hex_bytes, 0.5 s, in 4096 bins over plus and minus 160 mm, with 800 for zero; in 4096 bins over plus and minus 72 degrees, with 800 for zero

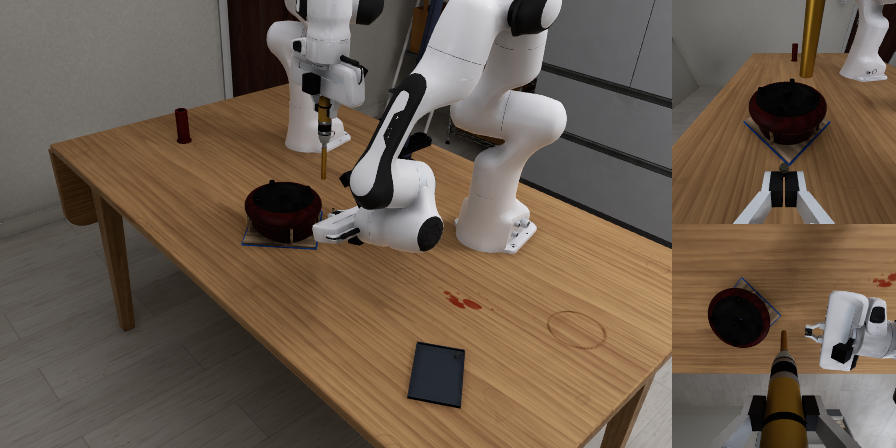R -9 494 1248, -2 100 -2, 66 0 -75, 29. L 21 721 1184, -63 31 72, 75 0 66, 2. Camera 859, 1 53 85, 100 -3 0

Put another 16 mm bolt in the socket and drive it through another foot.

6F9A76910800800800FF38008007FF800800800FFF
